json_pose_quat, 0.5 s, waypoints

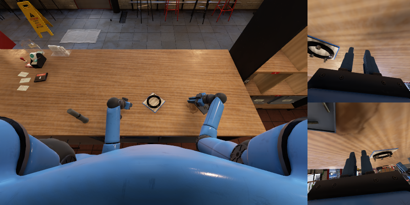R 525 -288 74, 35 58 -73, -86 52 0, 17. L 484 195 75, 43 -16 -89, 34 94 0, 28. Base. Head 0 62. Camera 94 0 846, 47 0 -88, 0 -100 0
{"right": {"position": [0.525, -0.288, 0.074], "rotation": [0.320, -0.458, 0.810, 0.179], "gripper": 0.017}, "left": {"position": [0.484, 0.195, 0.075], "rotation": [0.230, 0.170, 0.957, -0.043], "gripper": 0.028}, "base": [0.000, 0.000, 0.000], "head": [0.001, 1.083]}

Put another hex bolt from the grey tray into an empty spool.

{"right": {"position": [0.501, -0.382, 0.052], "rotation": [0.331, -0.452, 0.807, 0.187]}, "left": {"position": [0.485, 0.195, 0.075]}, "head": [0.002, 1.085]}
